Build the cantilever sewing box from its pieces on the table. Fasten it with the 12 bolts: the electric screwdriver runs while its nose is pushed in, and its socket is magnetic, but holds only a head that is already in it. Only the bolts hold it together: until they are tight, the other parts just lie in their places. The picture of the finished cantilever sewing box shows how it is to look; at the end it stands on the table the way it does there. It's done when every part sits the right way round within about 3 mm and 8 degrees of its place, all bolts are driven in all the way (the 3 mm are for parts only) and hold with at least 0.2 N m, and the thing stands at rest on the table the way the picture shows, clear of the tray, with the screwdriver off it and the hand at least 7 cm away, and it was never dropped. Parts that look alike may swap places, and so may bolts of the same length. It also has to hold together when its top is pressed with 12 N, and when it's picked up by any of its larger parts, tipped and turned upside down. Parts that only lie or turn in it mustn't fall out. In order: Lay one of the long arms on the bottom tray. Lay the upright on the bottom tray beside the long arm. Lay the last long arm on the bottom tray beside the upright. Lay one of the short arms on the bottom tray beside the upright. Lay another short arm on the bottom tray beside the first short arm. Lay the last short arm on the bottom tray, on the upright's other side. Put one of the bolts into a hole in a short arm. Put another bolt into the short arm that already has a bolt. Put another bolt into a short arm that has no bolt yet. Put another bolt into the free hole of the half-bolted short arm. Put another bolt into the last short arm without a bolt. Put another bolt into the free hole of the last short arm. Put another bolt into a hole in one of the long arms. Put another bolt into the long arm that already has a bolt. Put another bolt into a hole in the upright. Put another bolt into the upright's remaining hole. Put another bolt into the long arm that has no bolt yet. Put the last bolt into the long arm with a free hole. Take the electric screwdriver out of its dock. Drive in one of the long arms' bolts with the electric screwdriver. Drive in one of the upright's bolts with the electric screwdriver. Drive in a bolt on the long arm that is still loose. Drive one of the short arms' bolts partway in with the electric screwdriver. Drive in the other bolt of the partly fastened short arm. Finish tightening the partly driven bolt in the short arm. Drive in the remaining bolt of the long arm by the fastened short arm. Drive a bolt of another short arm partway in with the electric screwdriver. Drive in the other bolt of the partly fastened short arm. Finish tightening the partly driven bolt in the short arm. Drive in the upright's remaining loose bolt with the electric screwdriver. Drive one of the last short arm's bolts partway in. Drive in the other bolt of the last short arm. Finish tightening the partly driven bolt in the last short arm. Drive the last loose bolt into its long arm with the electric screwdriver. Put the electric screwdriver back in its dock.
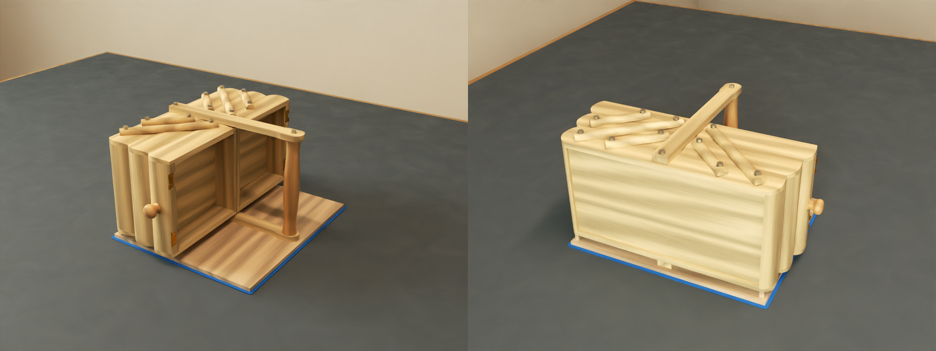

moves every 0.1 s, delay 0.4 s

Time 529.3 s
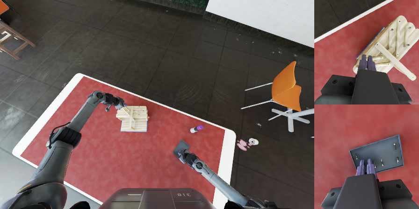C569 R551759234485598516569499573010e602637185 L427719333527595517552501415006e397622254 E500569

L499500500
hold
hold
hold
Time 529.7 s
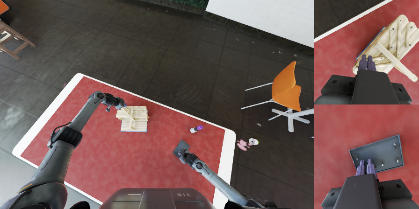C569 R551759234485598516569499573010e602637185 L427720333527595517552501415006e398622254 E500569

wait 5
R500501500 L500501500
R500502500 L500502500
R500502500
R501502500
R501502500
R500502500 L501502499
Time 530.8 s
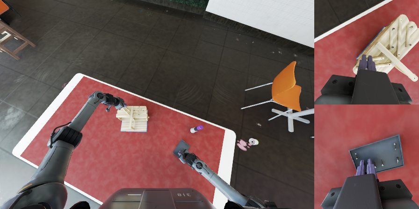C569 R551759234485598516569499573010e602637185 L426720333527595517552501415006e398622254 E500569

hold
hold
R501501499
hold
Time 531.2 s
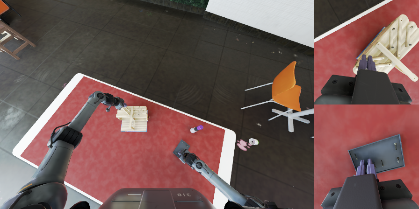C569 R551760235485598516569499573010e601637185 L426720333527595517552501415006e398622255 E500569

R501502499
hold
hold
hold
hold
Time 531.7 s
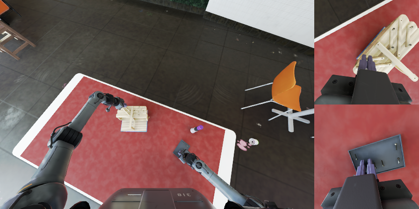C569 R551761235485598516569499573010e601638186 L426720333527595517552501415006e398622254 E500569

hold
hold
hold
Re496501497
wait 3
L501503499
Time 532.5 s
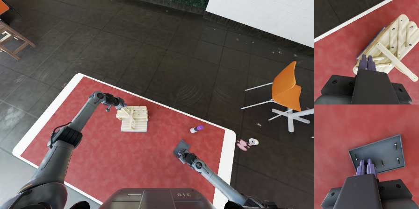C568 R551761235485598516569499573010e601638186 L426720333527595517552501415006e398622254 E500569

hold
R501502499500500500497
hold
R501502499500500500497
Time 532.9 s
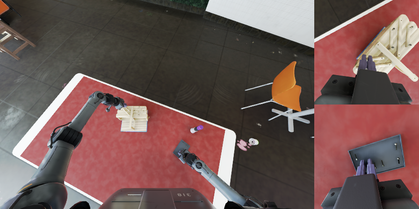C568 R551761235485598516569499572010e600638185 L426720333527595517552501415006e398622254 E500569

R501502499500500500497
hold
R500502499500500500497
hold
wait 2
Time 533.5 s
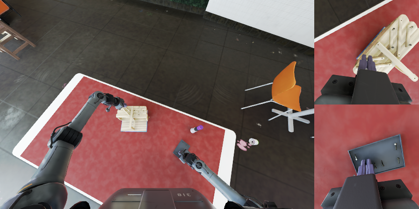C568 R551761235485598516569499572004e600638185 L426720333527595517552501415006e398622254 E500569

hold
hold
hold
hold
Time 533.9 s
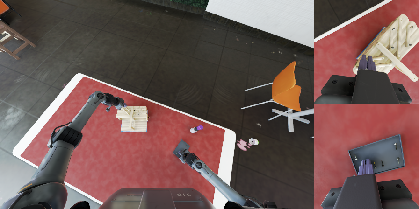C568 R551761235485598516569498572002e600638185 L426720333527595517552501415006e398622254 E500569

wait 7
L501502499
L501501499
L501500499
L501498499
L500497499
hold
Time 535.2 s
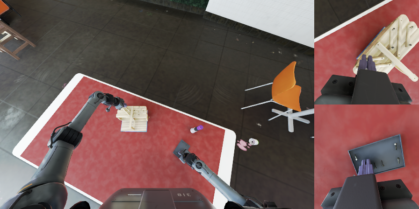C568 R551761235485598516569498572002e600638185 L427721333527595517552501415006e398622254 E500569

hold
hold
hold
hold
